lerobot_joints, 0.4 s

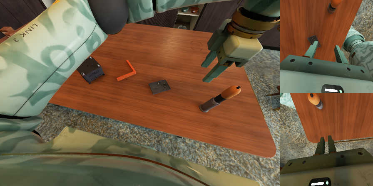R joints 115 71 -79 104 -136 142 -117, 465 -400 266, 0 0 -100, 99 10 0, 12. L joints 116 -14 -81 70 142 -124 39, 440 -144 254, 0 0 -100, -100 0 0, 56. Torso joints 225. Base. Head 14 60. Camera 181 15 481, 48 12 -87, 24 -97 0
{"right_j1.pos": 114.7, "right_j2.pos": 71.0, "right_j3.pos": -79.4, "right_j4.pos": 103.7, "right_j5.pos": -136.2, "right_j6.pos": 141.6, "right_j7.pos": -116.6, "right_grip.pos": 11, "left_j1.pos": 115.6, "left_j2.pos": -14.3, "left_j3.pos": -81.0, "left_j4.pos": 69.7, "left_j5.pos": 142.5, "left_j6.pos": -123.7, "left_j7.pos": 38.6, "left_grip.pos": 51, "t1.pos": 224.7, "forward.pos": 0.0, "left.pos": 0.0, "turn_left.pos": 0.0, "pan.pos": 14.0, "tilt.pos": 60.3}

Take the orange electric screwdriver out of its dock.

{"right_j1.pos": 114.7, "right_j2.pos": 70.9, "right_j3.pos": -79.4, "right_j4.pos": 103.8, "right_j5.pos": -136.3, "right_j6.pos": 141.7, "right_j7.pos": -116.4, "right_grip.pos": 11, "left_j1.pos": 115.5, "left_j2.pos": -14.1, "left_j3.pos": -80.9, "left_j4.pos": 70.0, "left_j5.pos": 142.5, "left_j6.pos": -123.7, "left_j7.pos": 38.6, "left_grip.pos": 51, "t1.pos": 224.7, "forward.pos": -0.1, "left.pos": -82.7, "turn_left.pos": -0.1, "pan.pos": 14.0, "tilt.pos": 60.3}
